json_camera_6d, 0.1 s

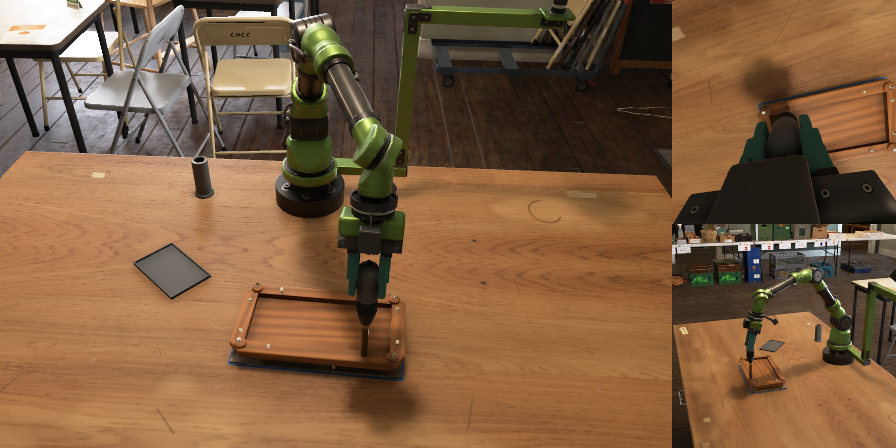R 49 97 893, -4 92 40, -99 -9 11, 35. Camera 830, 1 -79 -61
{"arm": {"position": [0.049, 0.097, 0.893], "rotation": [-0.134, 0.393, -0.910, -0.990, -0.091, 0.106], "gripper": 0.035}}

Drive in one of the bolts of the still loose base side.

{"arm": {"position": [0.050, 0.091, 0.888], "rotation": [-0.134, 0.400, -0.907, -0.990, -0.092, 0.106], "gripper": 0.025}}
